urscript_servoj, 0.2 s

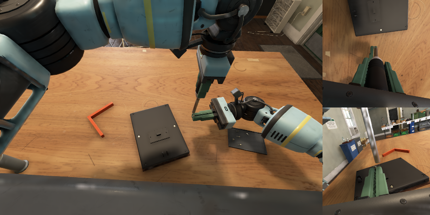R joints 70 47 -67 88 -28 61 -101, 455 -109 131, -18 98 -8, 98 18 -1, 2. L joints 126 -4 -88 77 -80 94 -8, 461 -96 273, 0 0 -100, 100 1 0, 31. Torso joints 421. Base. Head 3 54. Camera 180 4 559, 59 3 -81, 5 -100 0
servoj([1.2232, 0.8203, -1.1669, 1.5417, -0.4869, 1.0698, -1.7675]) # right
rq_move(250) # right
servoj([2.1988, -0.0622, -1.5415, 1.3458, -1.3916, 1.6325, -0.1462]) # left
rq_move(184) # left
set_torso([0.421])
set_base([0.000, 0.000, 0.0000])
set_head([0.0509, 0.9407])

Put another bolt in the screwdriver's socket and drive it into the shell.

rq_move(245) # right
servoj([2.1921, -0.0645, -1.5457, 1.3623, -1.3963, 1.6244, -0.1292]) # left
rq_move(253) # left
set_base([0.000, 0.000, 0.0001])
